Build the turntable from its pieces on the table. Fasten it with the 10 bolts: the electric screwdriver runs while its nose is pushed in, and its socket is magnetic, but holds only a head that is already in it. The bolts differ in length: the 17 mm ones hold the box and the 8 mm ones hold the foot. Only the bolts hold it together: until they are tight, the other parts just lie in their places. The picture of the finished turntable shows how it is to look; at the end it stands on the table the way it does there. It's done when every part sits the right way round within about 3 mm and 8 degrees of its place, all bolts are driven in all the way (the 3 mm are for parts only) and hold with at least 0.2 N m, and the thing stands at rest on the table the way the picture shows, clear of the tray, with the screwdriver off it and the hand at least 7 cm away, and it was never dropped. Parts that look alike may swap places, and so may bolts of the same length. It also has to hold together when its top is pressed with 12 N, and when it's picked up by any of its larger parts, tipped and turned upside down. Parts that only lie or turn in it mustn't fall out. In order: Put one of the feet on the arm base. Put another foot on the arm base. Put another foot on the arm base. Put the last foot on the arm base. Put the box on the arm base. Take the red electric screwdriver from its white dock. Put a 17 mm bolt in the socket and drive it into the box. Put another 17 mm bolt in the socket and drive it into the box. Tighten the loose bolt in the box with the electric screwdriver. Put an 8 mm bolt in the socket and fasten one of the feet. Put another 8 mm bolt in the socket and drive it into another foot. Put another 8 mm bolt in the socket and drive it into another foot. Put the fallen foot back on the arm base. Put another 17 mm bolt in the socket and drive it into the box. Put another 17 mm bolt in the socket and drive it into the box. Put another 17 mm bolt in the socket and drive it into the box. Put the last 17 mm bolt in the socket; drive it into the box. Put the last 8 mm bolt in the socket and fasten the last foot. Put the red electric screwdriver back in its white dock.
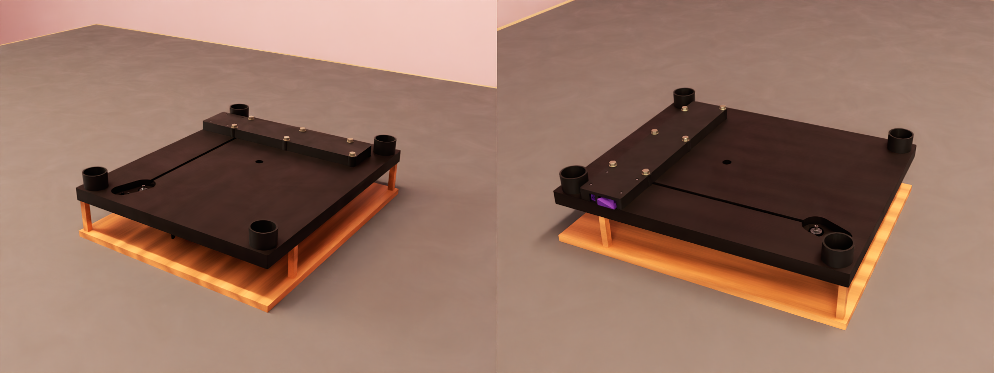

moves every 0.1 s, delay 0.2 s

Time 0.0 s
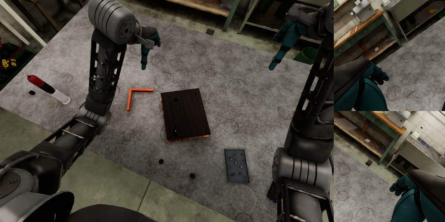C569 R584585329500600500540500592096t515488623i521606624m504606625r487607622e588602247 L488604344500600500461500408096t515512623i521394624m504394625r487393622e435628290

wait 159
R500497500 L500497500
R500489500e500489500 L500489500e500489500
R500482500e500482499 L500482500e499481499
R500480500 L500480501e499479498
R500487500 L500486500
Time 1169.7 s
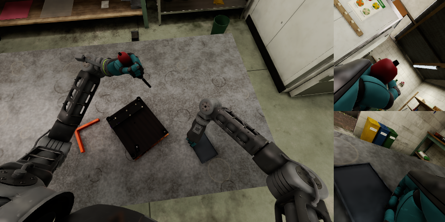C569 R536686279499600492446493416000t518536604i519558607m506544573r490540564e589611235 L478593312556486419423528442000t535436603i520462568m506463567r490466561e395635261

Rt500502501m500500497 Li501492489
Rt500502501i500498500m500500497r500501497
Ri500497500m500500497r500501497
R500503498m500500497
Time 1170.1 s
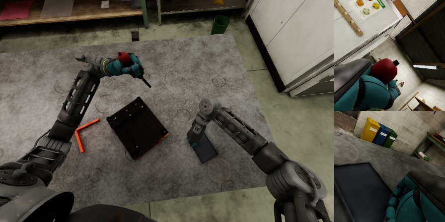C569 R536686279499600491446492416000t518540603i520554605m506544569r490540561e588611235 L478593312556486419423528442000t535436603i520462568m506463567r491466561e395635261

Rt500502500m500500497r500501498
R500502499t500503500i500497499r500501498
Rm500501498 Lm499493491
R500501499r500501499
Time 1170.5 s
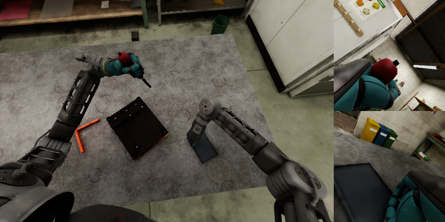C569 R536686279499600491446492416000t518540603i519554606m507544565r490541557e588611235 L478593312556486419423528442000t535436603i520462568m506463567r491466561e395635260

R500501498t500501501i500499500m500501500r500501501
R500500498m500500502r500500502 Lr499492493
Rm500500503
Ri501497499r500499502 Lm500493491
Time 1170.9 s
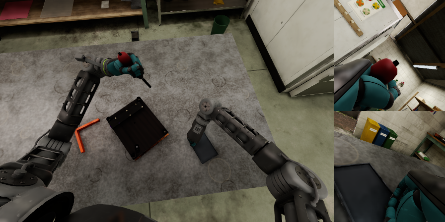C569 R536686279499600491446492416000t518540604i519554606m507545563r490543556e589611235 L478593312556486419423528442000t535436603i520462568m505463567r491466561e395635261

Rt501502500m500500502
hold
Ri500497499 Lm501493491
hold
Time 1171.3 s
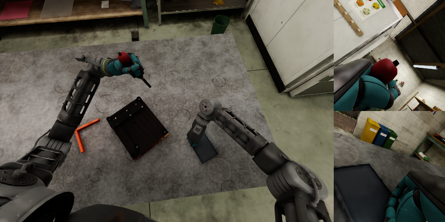C569 R536686279499600491446492416000t518540605i520554607m507545566r490542559e589611234 L478593312556486419423528442000t535436603i520462568m505463567r490466561e395635261

hold
hold
hold
R500500500
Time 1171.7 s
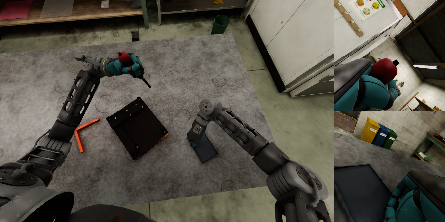C569 R536686279499600491446492416000t518540605i519554607m507544567r490542559e589611234 L478593312556486419423528442000t535436603i520462568m506463567r490466561e395635261

R500499500
R500498501t500502499
R500497501t500503499
R500495501
R500494501t501504498i501496498
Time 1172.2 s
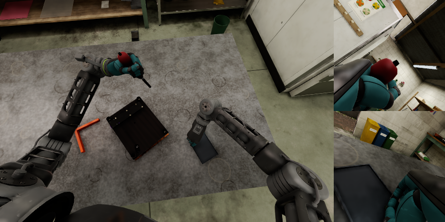C569 R536686279499600491446492416000t518540605i519553607m507544567r490542559e589611234 L478593312556486419423528442000t535436603i520462568m506463567r490466561e395635261

R499493501t501505498m500500499r500500499e502494502
R499493500t501505497i501495497m500500498r500501498 Lm500493490
R500495500i501494497m500500497
Rr500501498
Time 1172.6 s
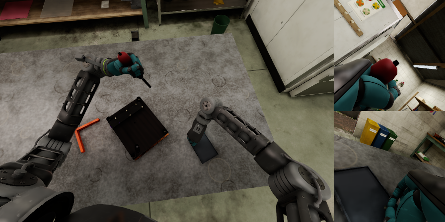C569 R536683279499600491446492416000t518541605i519553607m507544566r490542559e590610235 L478593312556486419423528442000t535436603i520462568m506463567r490466561e395635261

hold
Rt500506497
Rm500501499
hold
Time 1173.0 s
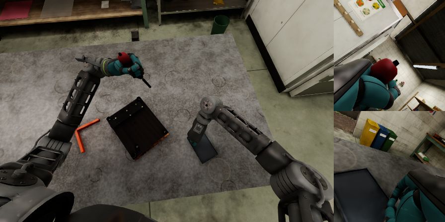C569 R536682279499600491446492416000t518540606i520553608m507544564r490543556e590609235 L478593312556486419423528442000t535436603i520462568m506463567r490466561e395635260

Lr500492494
hold
hold
Lm499493491
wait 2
Lm500493491
Rt501506496
